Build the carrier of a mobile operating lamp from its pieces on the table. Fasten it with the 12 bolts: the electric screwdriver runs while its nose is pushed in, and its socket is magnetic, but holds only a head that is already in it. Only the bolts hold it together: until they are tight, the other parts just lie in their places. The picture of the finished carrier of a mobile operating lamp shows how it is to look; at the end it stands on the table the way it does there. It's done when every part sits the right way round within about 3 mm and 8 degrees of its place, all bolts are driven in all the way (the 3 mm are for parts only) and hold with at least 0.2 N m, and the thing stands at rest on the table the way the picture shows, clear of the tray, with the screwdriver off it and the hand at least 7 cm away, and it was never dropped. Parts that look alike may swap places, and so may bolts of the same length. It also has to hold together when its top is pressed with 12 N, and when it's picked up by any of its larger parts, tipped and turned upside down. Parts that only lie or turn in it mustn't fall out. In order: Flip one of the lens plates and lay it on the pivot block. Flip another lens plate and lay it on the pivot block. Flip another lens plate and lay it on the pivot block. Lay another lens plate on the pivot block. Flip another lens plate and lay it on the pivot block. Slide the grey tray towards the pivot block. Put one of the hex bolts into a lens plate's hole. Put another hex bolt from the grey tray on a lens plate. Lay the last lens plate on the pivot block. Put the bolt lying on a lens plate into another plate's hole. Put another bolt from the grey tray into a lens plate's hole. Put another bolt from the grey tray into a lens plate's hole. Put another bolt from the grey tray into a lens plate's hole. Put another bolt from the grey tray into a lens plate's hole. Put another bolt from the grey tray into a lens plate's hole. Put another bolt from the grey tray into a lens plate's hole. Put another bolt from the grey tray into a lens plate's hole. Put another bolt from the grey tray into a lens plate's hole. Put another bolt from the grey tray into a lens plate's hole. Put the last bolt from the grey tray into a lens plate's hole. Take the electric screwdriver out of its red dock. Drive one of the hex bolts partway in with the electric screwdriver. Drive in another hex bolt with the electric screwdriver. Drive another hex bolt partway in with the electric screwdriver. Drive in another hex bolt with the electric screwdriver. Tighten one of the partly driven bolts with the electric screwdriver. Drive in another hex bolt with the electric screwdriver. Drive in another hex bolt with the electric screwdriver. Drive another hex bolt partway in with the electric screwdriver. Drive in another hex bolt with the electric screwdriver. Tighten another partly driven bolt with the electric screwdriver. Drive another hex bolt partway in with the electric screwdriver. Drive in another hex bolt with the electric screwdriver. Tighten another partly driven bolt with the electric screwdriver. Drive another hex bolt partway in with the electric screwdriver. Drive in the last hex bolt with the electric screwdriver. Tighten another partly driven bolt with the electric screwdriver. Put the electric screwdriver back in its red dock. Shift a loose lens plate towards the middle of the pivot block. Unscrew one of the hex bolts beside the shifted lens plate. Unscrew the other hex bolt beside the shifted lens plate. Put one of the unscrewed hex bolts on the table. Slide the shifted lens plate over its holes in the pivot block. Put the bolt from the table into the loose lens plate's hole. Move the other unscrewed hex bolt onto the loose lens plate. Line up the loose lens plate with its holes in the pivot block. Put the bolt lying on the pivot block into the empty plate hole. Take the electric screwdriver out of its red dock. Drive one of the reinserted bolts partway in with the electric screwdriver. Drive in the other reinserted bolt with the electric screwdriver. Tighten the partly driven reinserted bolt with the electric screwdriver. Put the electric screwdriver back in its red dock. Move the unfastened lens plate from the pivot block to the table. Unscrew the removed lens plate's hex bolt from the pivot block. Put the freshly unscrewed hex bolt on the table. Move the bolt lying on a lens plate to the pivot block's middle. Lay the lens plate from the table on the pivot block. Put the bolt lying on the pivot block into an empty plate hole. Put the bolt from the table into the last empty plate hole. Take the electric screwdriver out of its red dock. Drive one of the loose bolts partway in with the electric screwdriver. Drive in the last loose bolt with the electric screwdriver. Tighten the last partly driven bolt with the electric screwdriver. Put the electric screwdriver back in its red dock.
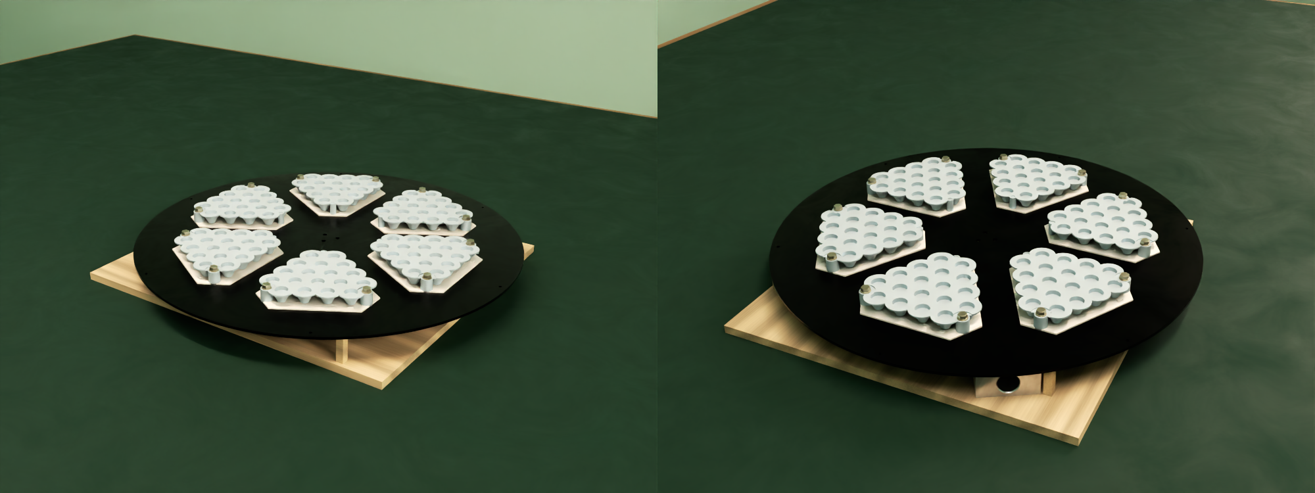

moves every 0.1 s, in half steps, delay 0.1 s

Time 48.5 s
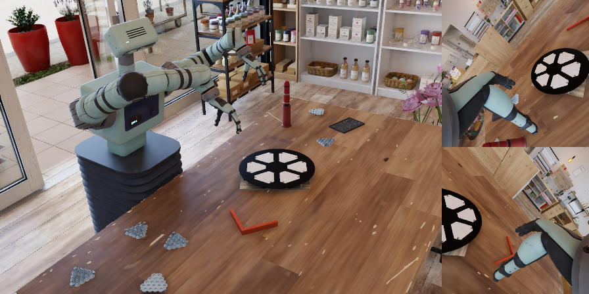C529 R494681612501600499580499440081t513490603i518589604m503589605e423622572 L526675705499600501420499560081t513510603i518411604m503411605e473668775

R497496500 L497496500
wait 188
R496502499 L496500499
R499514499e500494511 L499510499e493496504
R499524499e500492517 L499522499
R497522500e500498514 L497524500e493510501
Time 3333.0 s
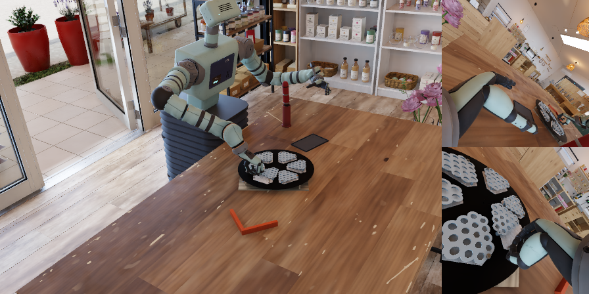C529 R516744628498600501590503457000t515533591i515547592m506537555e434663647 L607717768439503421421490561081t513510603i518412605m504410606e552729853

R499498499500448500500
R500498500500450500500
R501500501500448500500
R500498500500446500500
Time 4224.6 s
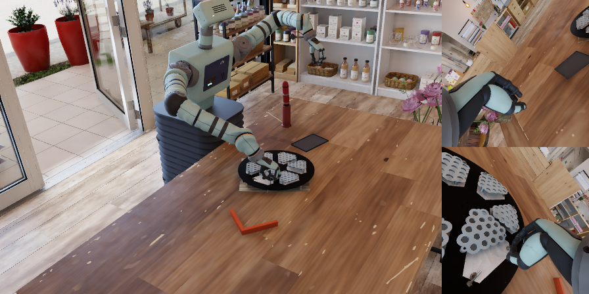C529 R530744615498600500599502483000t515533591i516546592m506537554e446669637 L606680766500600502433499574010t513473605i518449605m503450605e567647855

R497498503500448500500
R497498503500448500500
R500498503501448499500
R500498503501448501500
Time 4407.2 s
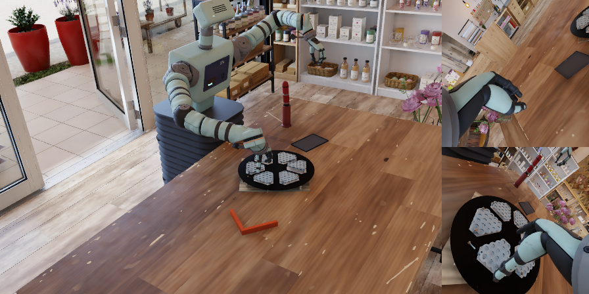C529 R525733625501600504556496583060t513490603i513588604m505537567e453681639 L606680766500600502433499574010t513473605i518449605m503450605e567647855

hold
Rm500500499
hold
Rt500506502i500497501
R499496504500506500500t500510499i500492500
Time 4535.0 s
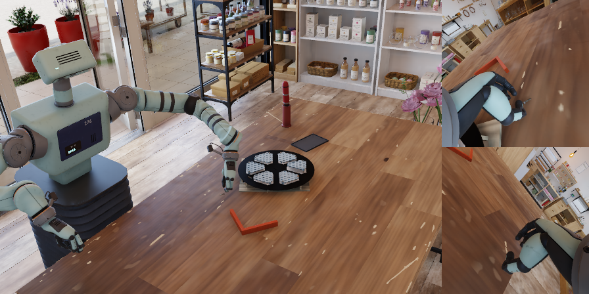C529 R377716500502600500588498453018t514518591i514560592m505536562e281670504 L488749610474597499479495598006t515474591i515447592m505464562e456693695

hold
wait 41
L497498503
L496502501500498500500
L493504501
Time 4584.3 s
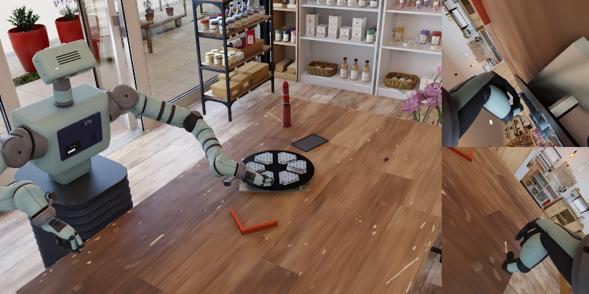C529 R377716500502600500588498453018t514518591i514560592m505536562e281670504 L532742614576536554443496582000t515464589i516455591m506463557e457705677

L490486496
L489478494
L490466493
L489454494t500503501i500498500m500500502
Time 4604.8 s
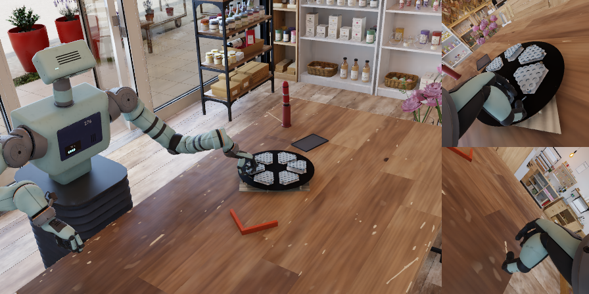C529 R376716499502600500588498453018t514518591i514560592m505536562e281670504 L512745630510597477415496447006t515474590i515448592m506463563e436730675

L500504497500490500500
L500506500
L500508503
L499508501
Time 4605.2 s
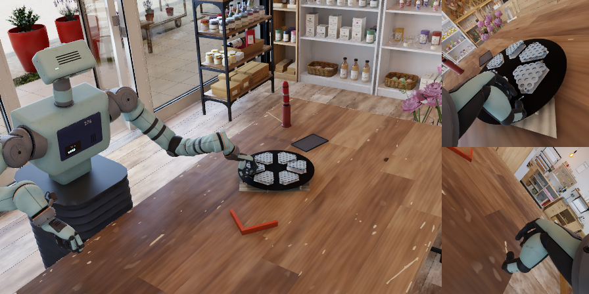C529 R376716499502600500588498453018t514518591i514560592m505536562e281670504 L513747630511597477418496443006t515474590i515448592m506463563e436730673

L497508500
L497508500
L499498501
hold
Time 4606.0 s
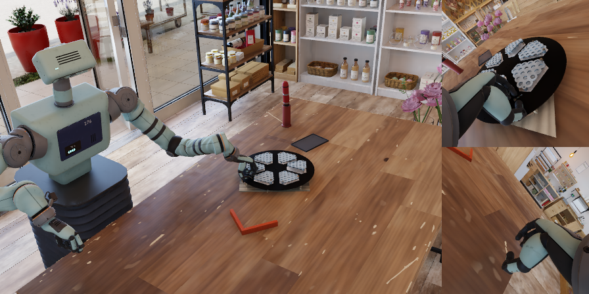C529 R376716500502600500588498453018t514518591i514560592m505536562e281670504 L512748630511597477418496443007t515474590i515447592m505463563e435731673

hold
L499500501
L499502501i500501500
L500504500t500499500
Lt500497499i500503499m501500498
Lt500494498i500505498m501500497
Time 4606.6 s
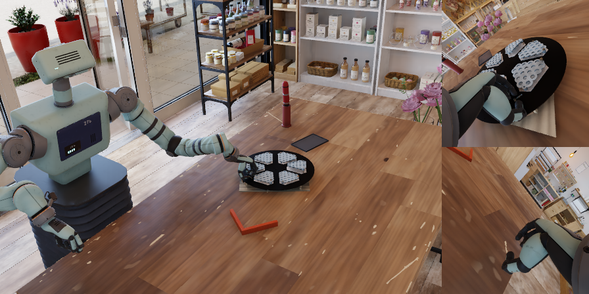C529 R376716500502600500588498453018t514518591i514560592m505536562e281670504 L512748630511597477418496443006t515474590i515448591m505463562e435731673

Lt500494498i501505498
L499504501i501504498m500500497
Lt500497499i500503499
Lt500498500i500502500m500500497
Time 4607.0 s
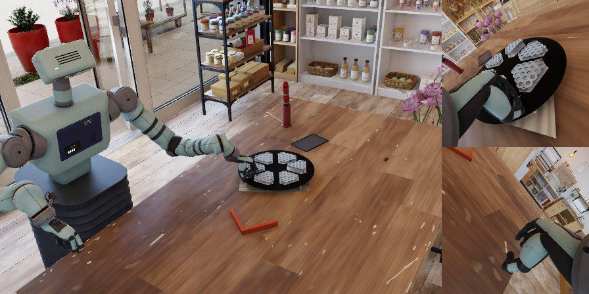C529 R376716499502600500588498453018t514518591i514560592m505536562e281670504 L513748630511597478418496443000t515468588i516453589m505463560e436731673

Lt500498500i500502500
Lt500497500i500503500m500500497
hold
Lt500497499i500503499m500500497
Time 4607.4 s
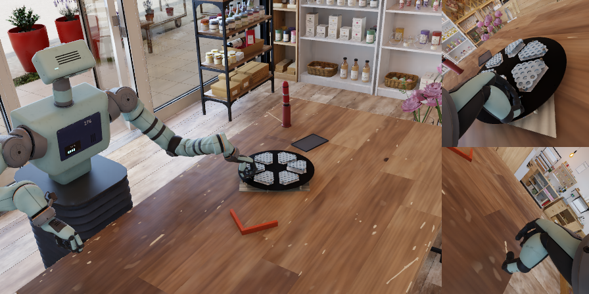C529 R376716499502600500588498453018t514518591i514560592m505536562e281670504 L513748630511597478418496443000t515466589i516455590m505462558e436731673

Lt501496499i501504499
hold
Li501504498m500500498
Lt500495498i500505498m500500498
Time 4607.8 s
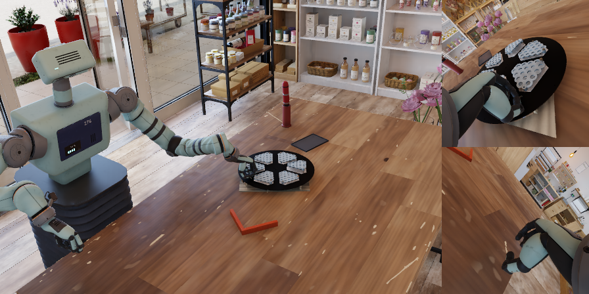C529 R376716499502600500588498453018t514518591i514560592m505536562e281670504 L512748630511597477418496443000t515466589i516455591m505462556e435731673

Lm500500498
Li501505498m500500498
hold
hold
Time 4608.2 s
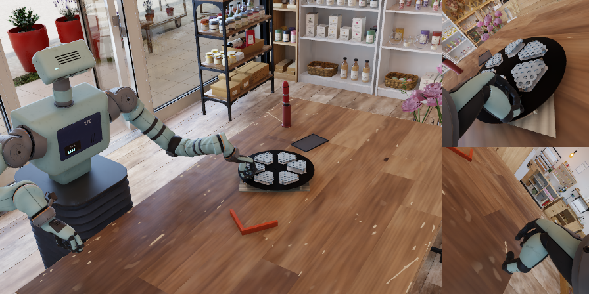C529 R376716499502600500588498453018t514518591i514560592m505536562e281670504 L512748630511597477418496443000t515466589i516455591m505462554e435731673

hold
Lt501495498
Li500505497
Lt501495498
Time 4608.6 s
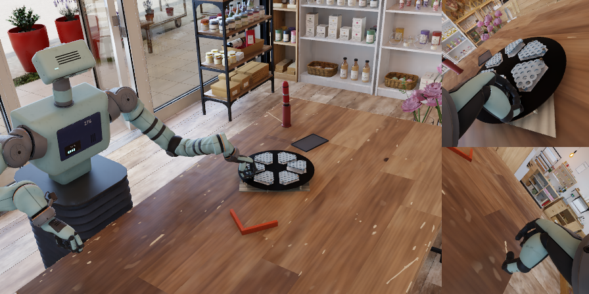C529 R376716499502600500588498453018t514518591i514560592m505536562e281670504 L512748630511597477418496443000t515465589i516456591m505462554e435731673

hold
hold
Li501505497
hold
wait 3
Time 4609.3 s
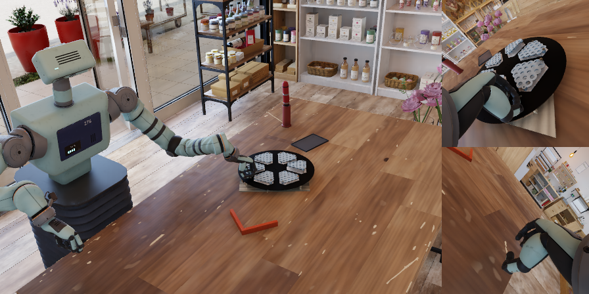C529 R376716499502600500588498453018t514518591i514560592m505536562e281670504 L512748630511597477418496443000t515465589i516456591m505462553e435731673

hold
hold
hold
hold
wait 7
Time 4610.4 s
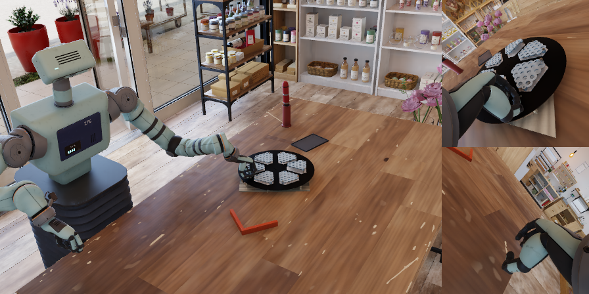C529 R376716499502600500588498453018t514518591i514560592m505536562e281670504 L512748630511597477418496443000t515465589i516456591m505462553e435731673

hold
hold
hold
hold
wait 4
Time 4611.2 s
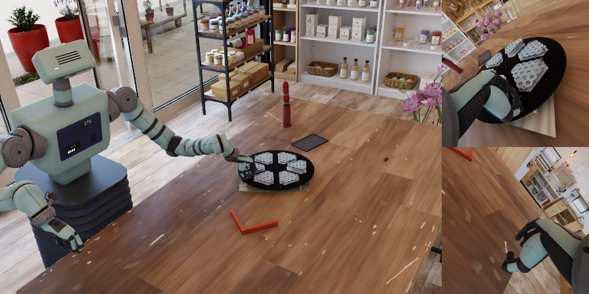C529 R376716499502600500588498453018t514518591i514560592m505536562e281670504 L512748630511597477418496443000t515465589i516456591m505462553e435731673

hold
hold
hold
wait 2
Lt500498499i500502499
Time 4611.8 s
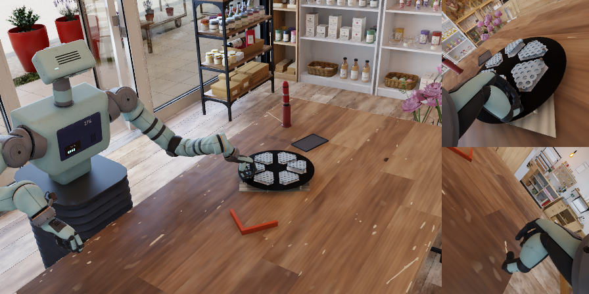C529 R376716499502600500588498453018t514518591i514560592m505536562e281670504 L512748630511597477418496443000t515465589i516457590m505462553e435731673

Lm500501501
Lm500501502
hold
hold
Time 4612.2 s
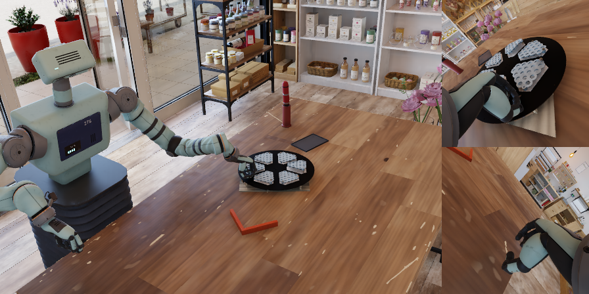C529 R376716499502600500588498453018t514518591i514560592m505536562e281670504 L512748630511597477418496443000t515465589i516457590m505463555e435731673

hold
Lm500500501
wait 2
L500500503
L501494501i500502500
L501488501501500501500m500499500
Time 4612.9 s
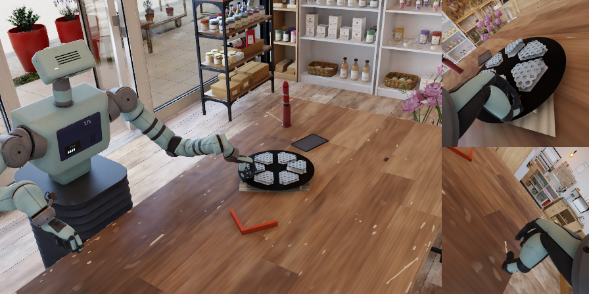C529 R376716499502600500588498453018t514518591i514560592m505536562e281670504 L512748630511597477418496443000t515465589i516457590m505463555e436731673

L499484501504504501500
L499486501506508503500t500498499
L501488501508510506500
L503492500511512506500m500500501
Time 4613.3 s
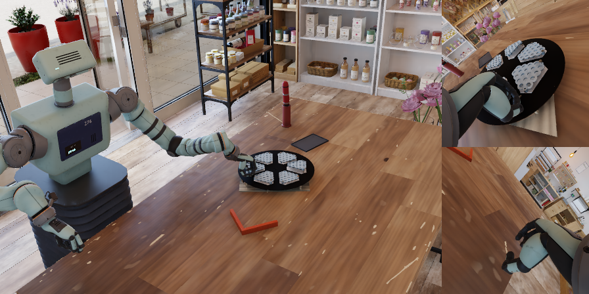C529 R376716500502600500588498453018t514518591i514560592m505536562e281670504 L513746630508598480416496446000t515465590i516457591m505463555e437730672

L501494499511514506500
L500494500511514506500
L501492501511512506500
L501492501511512506500
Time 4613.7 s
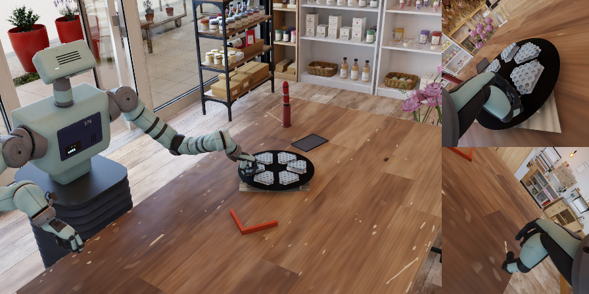C529 R377716499502600500588498453018t514518591i514560592m505536562e281670504 L513745629502599489411497455000t515465590i516457591m505463556e440727671

L500492500511512506500
L500492500511514506500m500501501
L499492501511514506500
L499494501513512507500
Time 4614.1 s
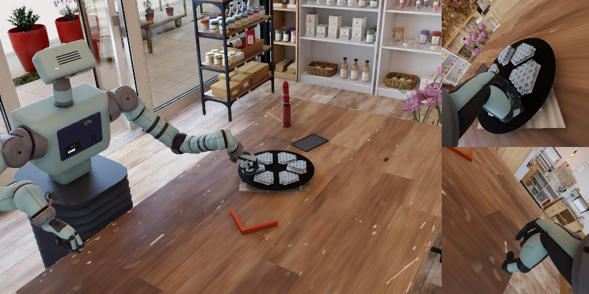C529 R376716499502600500588498453018t514518591i514560592m505536562e281670504 L514743629497600498407496464000t515465590i516457591m505463556e442726670

L500494500511512506500
L501492499510512507500
L500492500510512507500
L501494501511512506500
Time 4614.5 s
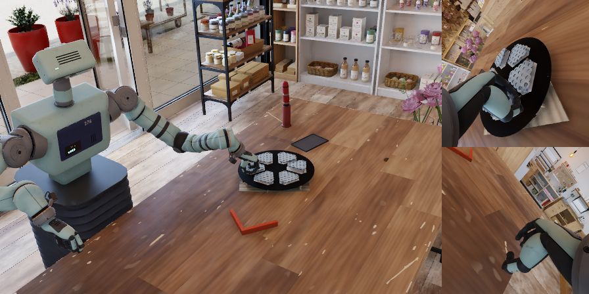C529 R376716500502600500588498453018t514518591i514560592m505536562e281670504 L514742629491599507404494472000t515465590i516457591m505464557e444724669

L501494501513514504500
L500492500513514504500e514484500
L500492500511512503500
L500492500511512503500
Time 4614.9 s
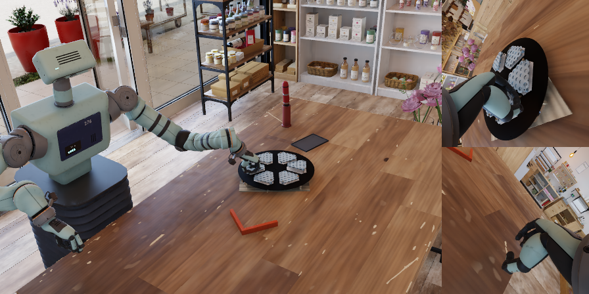C529 R376716500502600500588498453018t514518591i514560592m505536562e281670504 L514741629489598518402492482000t515465590i516457591m505464557e447721669

L499492501511512503500
L497494500513514502500
L497496500513514502500
L500494500513512502500
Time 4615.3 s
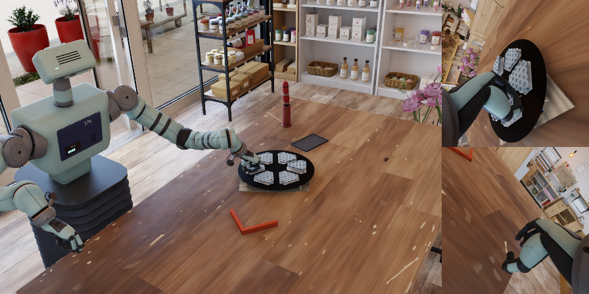C529 R376716499502600500588498453018t514518591i514560592m505536562e281670504 L515740629490595529401492491000t515465590i516457591m505464557e448720668

L500494500511512500500
L500494500511512500500
L499492499513512502500
L499492499513514502500
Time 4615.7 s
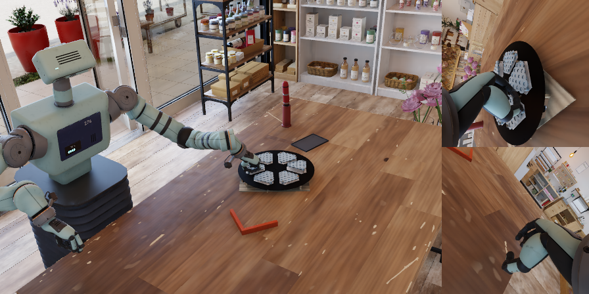C529 R376716500502600500588498453018t514518591i514560592m505536562e281670504 L515739628492592539400492499000t515465590i516457591m505464557e449718668

L500496500513514502500
L500496500513512502500
L499494501513512502500
L499492501511512500500
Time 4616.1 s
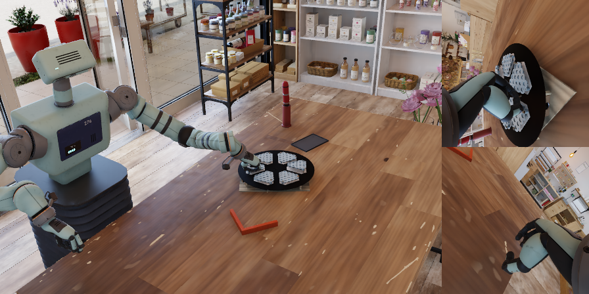C529 R376716500502600500588498453018t514518591i514560592m505536562e281670504 L515739628495587549401490508000t515465590i516457591m505464557e450717668

L499492499511514500500
L500494500514514500500
L499494501514512500500
L499492501513512499500
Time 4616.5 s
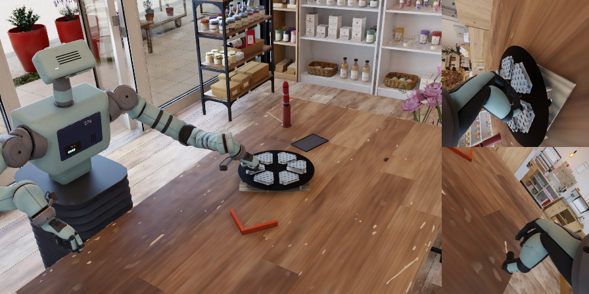C529 R376716500502600500588498453018t514518591i514560592m505536562e281670504 L516738628501582558402488517000t515465590i516457591m505464557e451715668

L499494501511512497500
L499494501511512497500
L497496503511514497500
L497494503513514496500
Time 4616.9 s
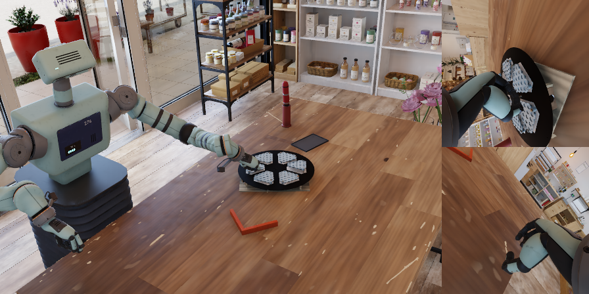C529 R376716500502600500588498453018t514518591i514560592m505536562e281670504 L516737628508576565404488526000t515465590i516457591m505464557e452714670

L499494501513512496500
L497494500511512497500
L497496500511512497500
L499496501513512496500
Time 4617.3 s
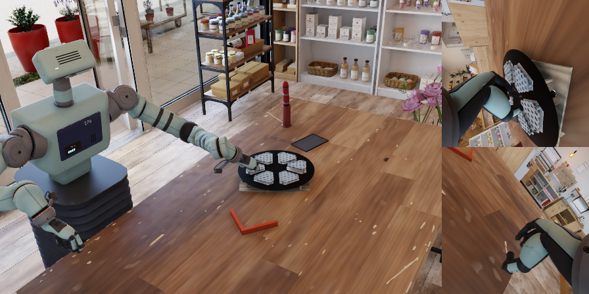C529 R376716499502600500588498453018t514518591i514560592m505536562e281670504 L515736627517569571407488534000t515465590i516457591m505464557e452714672

L499494501511512494500
L499494501513514496500e508488511
L497494503513514496500
L499494501511512497500
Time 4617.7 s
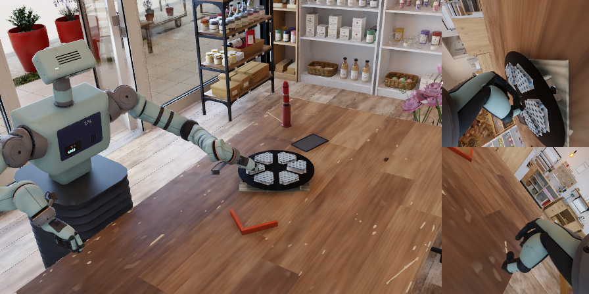C529 R376716499502600500588498453018t514518591i514560592m505536562e281670504 L516735627526561575410487542000t515465590i516457591m505464557e453712674

L499494501511512497500
L499494501513512496500
L497496503513512496500
L499494501510514496500
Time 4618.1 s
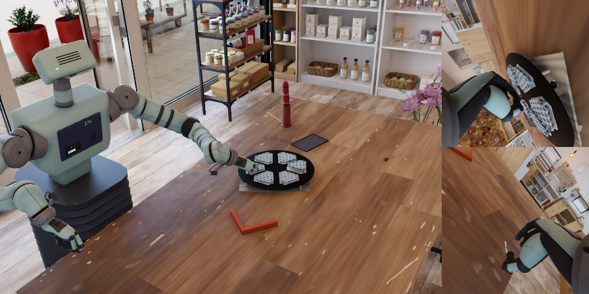C529 R376716500502600500588498453018t514518591i514560592m505536562e281670504 L516734627535552578414485549000t515465590i516457591m505464557e454710676

L499492501509514497500
L500490500504516499500
L501486499500516500500
L501484499500518500500
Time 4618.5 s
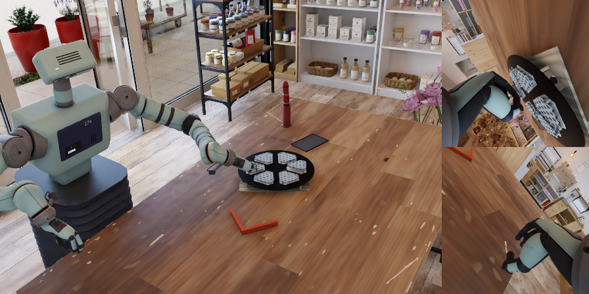C529 R377716499502600500588498453018t514518591i514560592m505536562e281670504 L516733626545548575420484558000t515465590i516457591m505464557e455707680

L503484500500518500500
L503486500500518500500
L501490499500518500500
L501494499500518500500
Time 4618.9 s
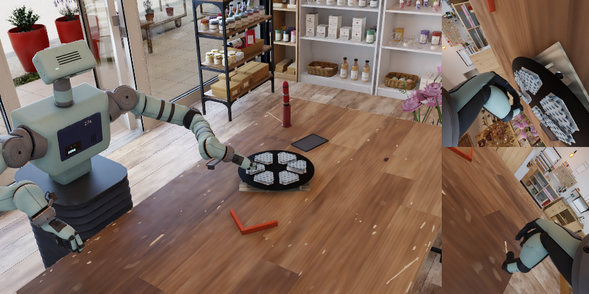C529 R376716500502600500588498453018t514518591i514560592m505536562e281670504 L517730625555547568429484569000t514465590i516458591m505464557e456703685

L504498499499518501500e504476518
L503500497499518501500
L501500499500518500500
L500502500500518500500
